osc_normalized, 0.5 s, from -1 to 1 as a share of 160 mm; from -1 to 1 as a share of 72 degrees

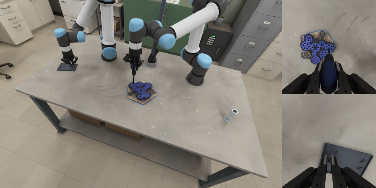R 347 -620 42, 0 0 -100, 57 -82 0, 8. L 370 -49 219, 0 0 -100, -34 -94 0, 30. Camera 1088 195 796, -65 -16 -75, -32 95 7

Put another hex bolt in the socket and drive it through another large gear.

[-0.028, -0.020, -0.070, 0.000, 0.000, 0.000, 0.79, 0.001, -0.001, -0.047, 0.000, 0.000, 0.000, 0.53]
